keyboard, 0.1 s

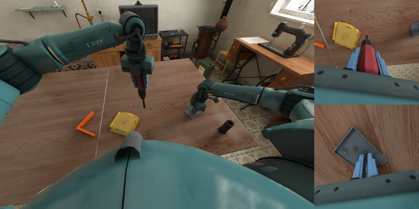R 241 558 399, -1 100 0, 1 0 -100, 7. L -71 299 356, 0 100 0, 99 1 -14, 33. Base. Camera 579, 0 77 63, 100 0 0

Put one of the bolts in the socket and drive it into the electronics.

R> f2 L> x33
